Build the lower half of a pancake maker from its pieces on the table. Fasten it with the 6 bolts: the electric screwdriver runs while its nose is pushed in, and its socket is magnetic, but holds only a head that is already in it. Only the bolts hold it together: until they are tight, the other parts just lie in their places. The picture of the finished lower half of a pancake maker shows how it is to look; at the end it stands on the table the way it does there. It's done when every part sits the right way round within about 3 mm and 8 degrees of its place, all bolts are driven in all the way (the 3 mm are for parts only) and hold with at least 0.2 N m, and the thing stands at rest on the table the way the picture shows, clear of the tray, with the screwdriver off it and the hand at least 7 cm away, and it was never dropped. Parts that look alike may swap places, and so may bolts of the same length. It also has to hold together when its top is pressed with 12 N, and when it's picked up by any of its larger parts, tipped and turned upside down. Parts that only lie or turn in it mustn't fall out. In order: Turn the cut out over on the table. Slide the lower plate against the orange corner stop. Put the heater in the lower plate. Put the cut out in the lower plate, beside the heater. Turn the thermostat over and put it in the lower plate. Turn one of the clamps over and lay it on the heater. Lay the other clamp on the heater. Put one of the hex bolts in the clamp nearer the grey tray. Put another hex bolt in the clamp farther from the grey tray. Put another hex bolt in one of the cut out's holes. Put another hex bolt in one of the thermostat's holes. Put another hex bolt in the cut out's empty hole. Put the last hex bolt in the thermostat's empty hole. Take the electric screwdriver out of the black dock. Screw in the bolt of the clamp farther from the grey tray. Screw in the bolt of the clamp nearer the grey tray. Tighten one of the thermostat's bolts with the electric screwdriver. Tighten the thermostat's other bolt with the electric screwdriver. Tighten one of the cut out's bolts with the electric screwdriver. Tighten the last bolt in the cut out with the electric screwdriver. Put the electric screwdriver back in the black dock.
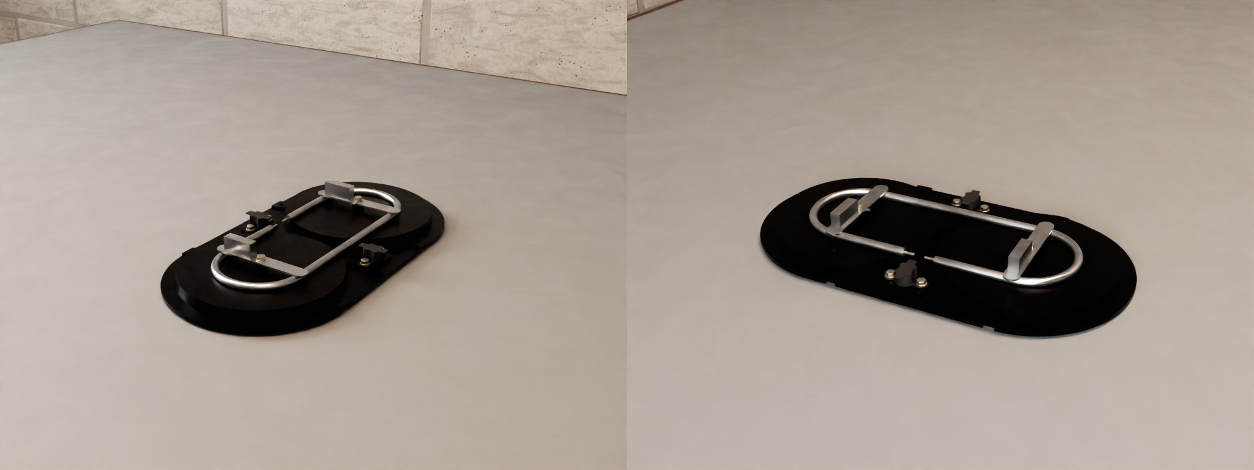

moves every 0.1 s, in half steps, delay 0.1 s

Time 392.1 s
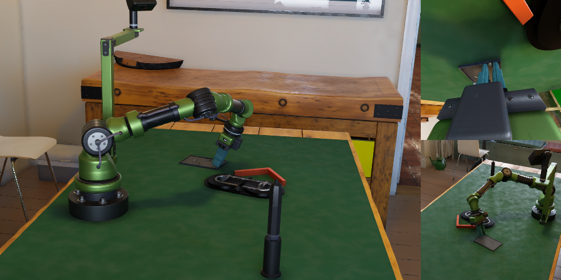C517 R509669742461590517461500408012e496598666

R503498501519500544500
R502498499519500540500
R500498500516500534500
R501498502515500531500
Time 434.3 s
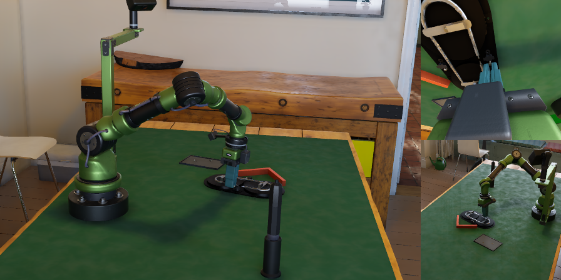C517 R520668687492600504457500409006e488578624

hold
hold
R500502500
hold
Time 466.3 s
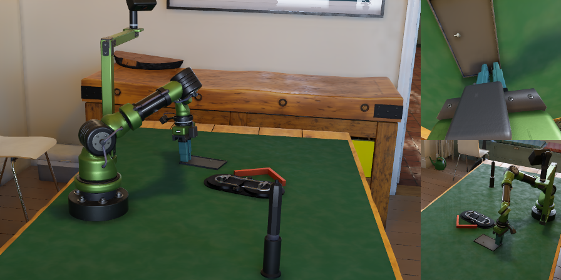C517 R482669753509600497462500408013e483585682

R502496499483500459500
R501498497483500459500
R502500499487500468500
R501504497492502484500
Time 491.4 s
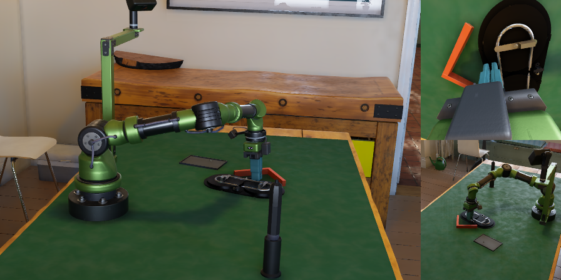C517 R542668705508600497457500410006e500600640

hold
hold
hold
R500500500500500500514
R500500500500500500505
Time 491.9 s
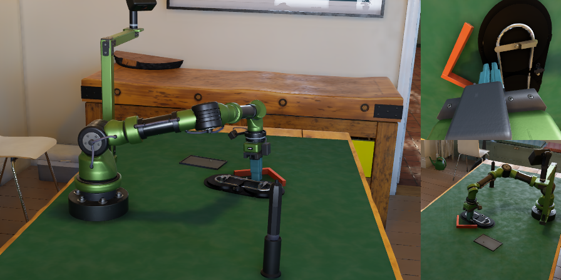C517 R542669705507600497457500410006e500600640

hold
hold
hold
hold
hold
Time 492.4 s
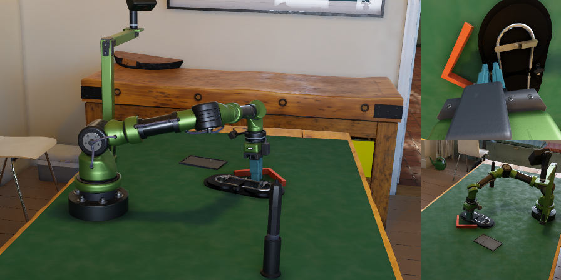C517 R542669705507600497457500410011e500600640

hold
hold
hold
hold
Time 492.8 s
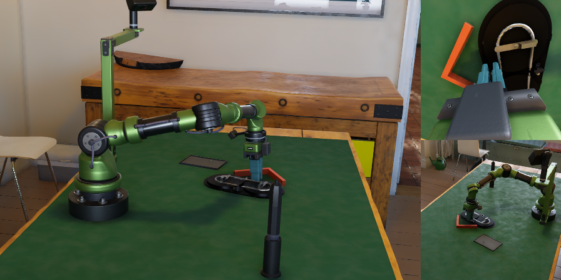C517 R542669705507600497457500410011e500600640

hold
hold
hold
hold
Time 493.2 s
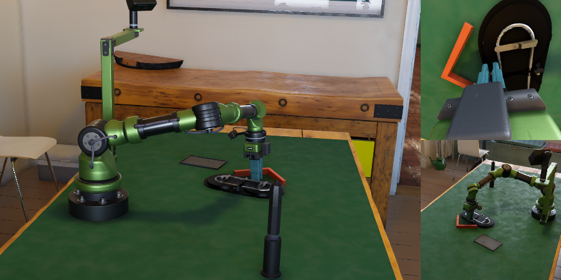C517 R542669705507600497457500410011e500600640

hold
hold
hold
hold
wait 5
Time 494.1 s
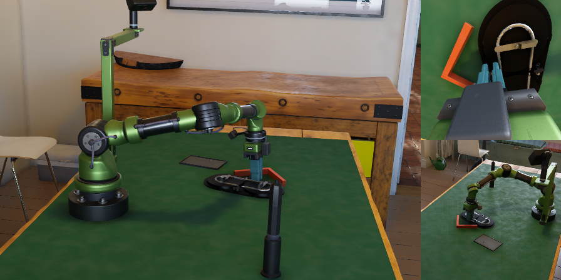C517 R542669705507600497457500410011e500600640

hold
hold
hold
hold
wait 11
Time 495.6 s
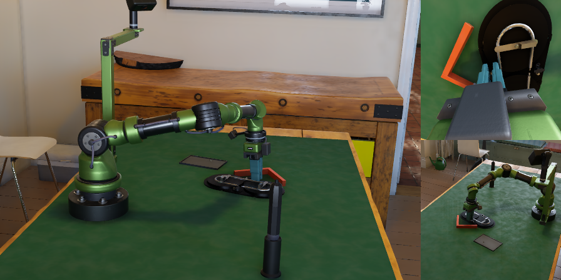C517 R542669705507600497457500410011e500600640

hold
hold
hold
hold
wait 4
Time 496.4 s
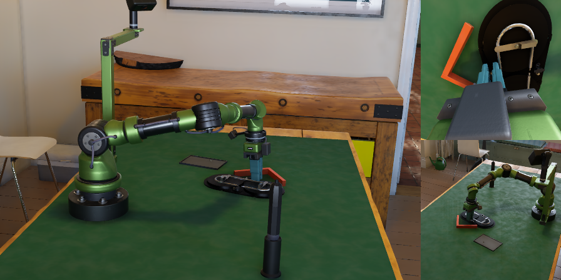C517 R542669705507600497457500410011e500600640

hold
hold
hold
hold
hold
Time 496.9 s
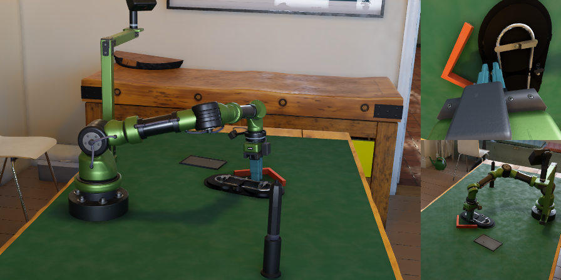C517 R542669705507600497457500410011e500600640

hold
hold
hold
hold
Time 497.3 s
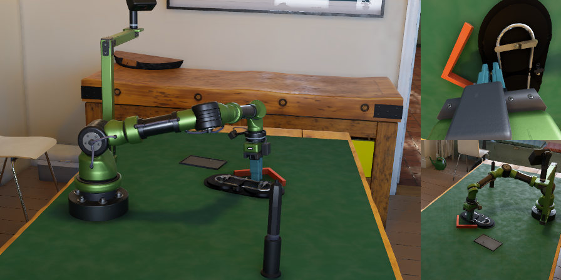C517 R542669705507600497457500410011e500600640

hold
hold
hold
hold
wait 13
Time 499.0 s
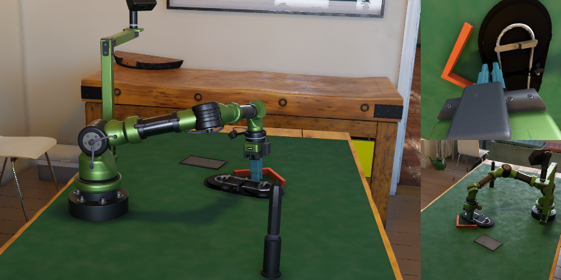C517 R542669705507600497457500410011e500600640

hold
hold
hold
hold
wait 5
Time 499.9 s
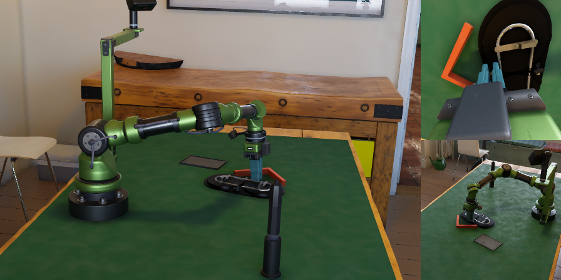C517 R542669705507600497457500410011e500600640

hold
hold
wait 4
R500496500
R500484500
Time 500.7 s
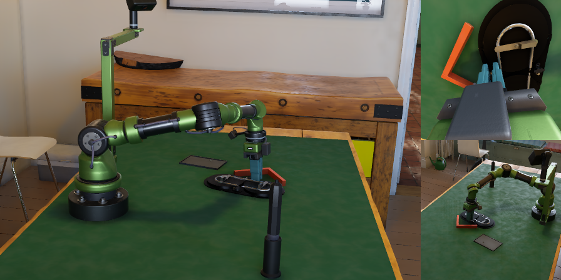C517 R542669705507600497457500410011e500600640

R499466498e497486499
R497442499
R498426501
R499436503
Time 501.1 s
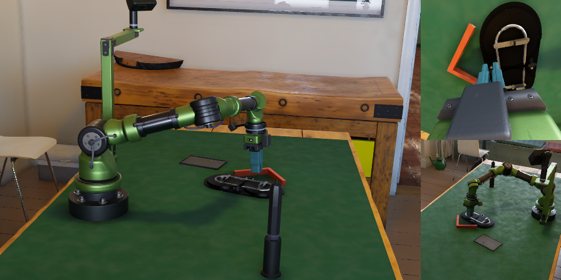C517 R542659705508600497457500410011e499596640

R500458504
R499480503
hold
hold
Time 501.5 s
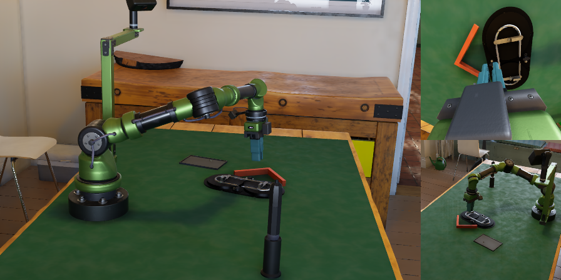C517 R542652706507600497457500410011e497590641

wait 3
R499500503
R490502507498496501500
R477504513494492501500
R465506519490486502500e491478524
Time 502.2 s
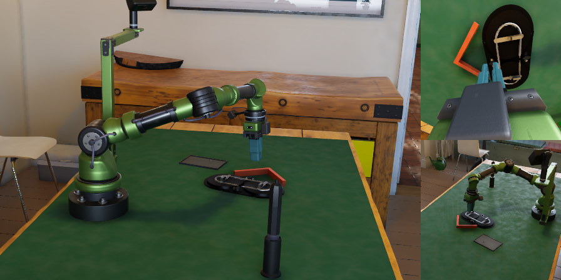C517 R540652707507600496459499409011e497590642

R453508522488484503500e485464534
R442508523487482506500e477454540
R434510520486482507500e470448545
R431510513486482507500e462442547
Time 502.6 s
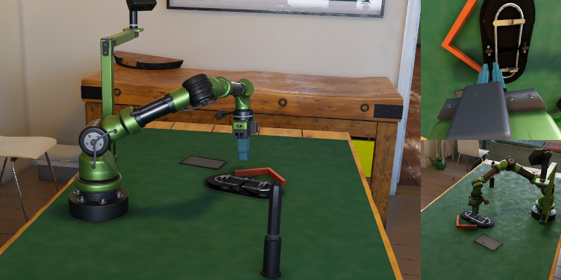C517 R530654711505599488470490405011e494583648

R428506503486484507500e454438548
R429500494486490507500e446436545
R431496486487496506500e438436542
R438488481491502504500e429436538
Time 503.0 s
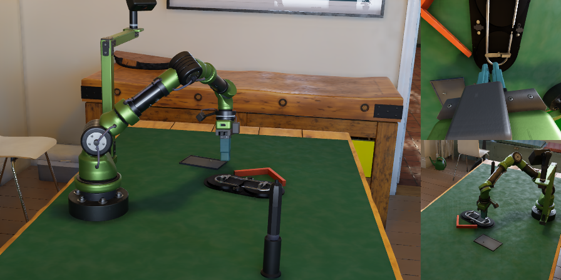C517 R514655711502597477480478404011e484570658

R445480477495508503500e423438530
R451474477500512500500e422442521
R458470478506516499500e421448511
R465466481511520499500e423454501
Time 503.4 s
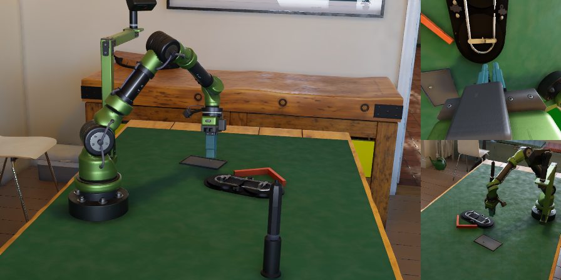C517 R503650706500597475474476406011e468557664

R471462485514522498500e427460495
R475462490518522496500e432466488
R480466494519520498500e441472483
R485470496519518498500
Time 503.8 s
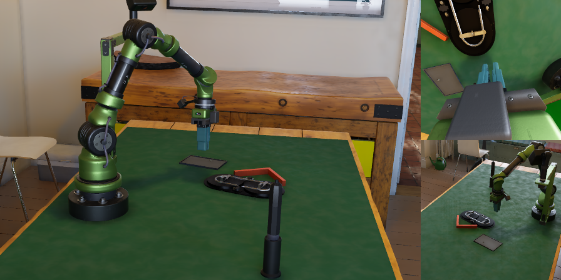C517 R497643703499599487459488409011e452548663

R488474497517516499500e460484481
R492478497514512498500
R494486501510508498500
R497494499
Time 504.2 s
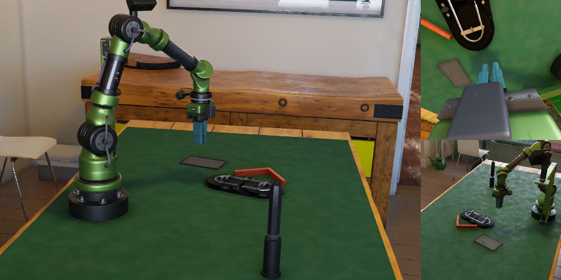C517 R495637703500600499450499413011e443544659

hold
hold
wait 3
R501500502
R502504510502492499500
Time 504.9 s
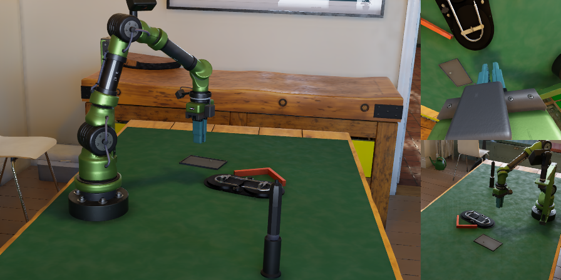C517 R495637703500600499449500414011e442544658

R503510525505480497504
R509518547510460493500
R515526568513442490500
R519532586513430485500
